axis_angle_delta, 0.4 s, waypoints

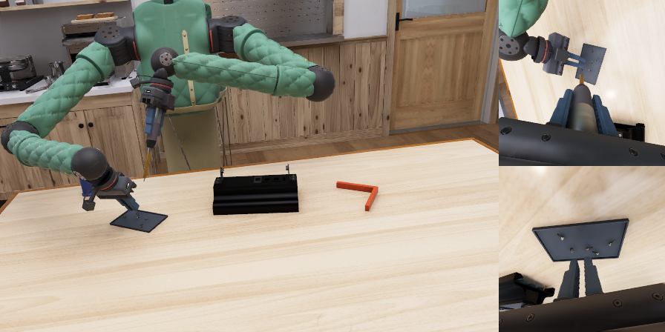R 771 -151 58, -38 32 -87, -46 -88 -13, 9. L 693 -64 260, 35 -30 -89, -77 45 -45, 30. Base. Camera 1909 112 635, -92 8 -39, 12 99 -8

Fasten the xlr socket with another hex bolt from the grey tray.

right position: -0.3 0.8 0.0; rotation: 0.30 -0.37 0.88 29.1; gripper: 1.0
left position: 0.8 8.5 1.8; rotation: 0.68 0.69 -0.25 5.7; gripper: 2.1
base: 0.0 -0.1 0.0
